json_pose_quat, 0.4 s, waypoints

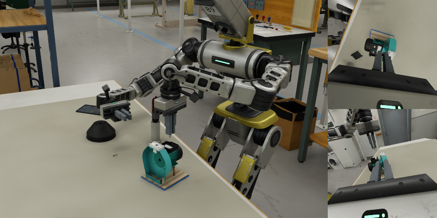R 528 -104 173, 17 99 3, 99 -17 0, 10. L 515 119 195, 0 0 -100, 99 12 0, 6. Base. Camera 1278 920 724, -62 -68 -38, -74 67 1
{"right": {"position": [0.528, -0.104, 0.173], "rotation": [0.463, -0.531, -0.449, -0.550], "gripper": 0.010}, "left": {"position": [0.515, 0.119, 0.195], "rotation": [0.002, -0.664, -0.748, 0.000], "gripper": 0.006}, "base": [0.000, 0.000, 0.000]}

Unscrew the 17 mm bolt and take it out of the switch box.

{"right": {"position": [0.533, -0.078, 0.173], "rotation": [0.454, -0.543, -0.454, -0.542], "gripper": 0.016}, "left": {"position": [0.522, 0.083, 0.199], "rotation": [0.002, -0.803, -0.596, 0.000], "gripper": 0.005}}
